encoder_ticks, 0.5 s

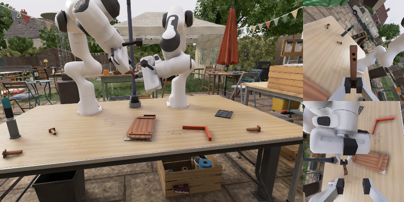R joints 4 18 18 95 37 88 -67, 560 -32 366, -50 52 -70, 83 3 -56, 34. L joints 32 4 -10 134 88 74 96, 465 6 297, -22 -94 -25, -63 -5 77, 9. Camera 1301 -38 380, -96 13 -25, 14 99 -3
2097,2254,2258,3130,2464,3045,1281,34,2411,2095,1940,3578,3047,2890,3138,9

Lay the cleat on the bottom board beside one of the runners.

2021,2138,2239,3371,2808,2917,1266,34,2410,2215,1890,3528,3261,2980,3130,0
